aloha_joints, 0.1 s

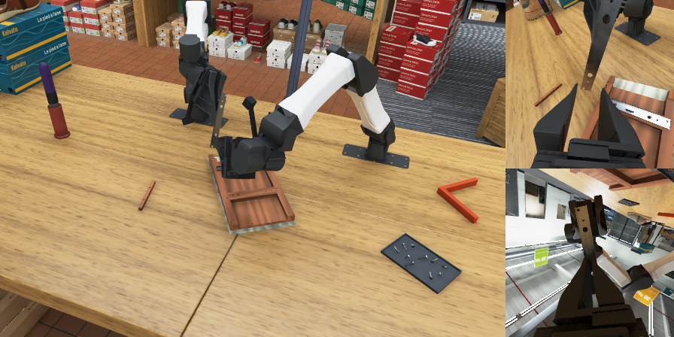R joints 22 -45 158 -15 59 -31, 318 -121 180, 59 80 -12, -75 48 -45, 6. L joints 30 38 81 43 27 83, 366 -79 140, -33 -84 -43, -75 51 -42, 38. Camera 1211 289 725, -77 -26 -59, -34 94 3
[0.532, 0.660, 1.415, 0.743, 0.471, 1.448, 0.51, 0.387, -0.783, 2.761, -0.266, 1.027, -0.546, 0.09]

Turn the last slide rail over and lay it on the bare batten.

[0.494, 0.660, 1.376, 0.840, 0.461, 1.372, 0.51, 0.387, -0.783, 2.761, -0.266, 1.027, -0.546, 0.00]
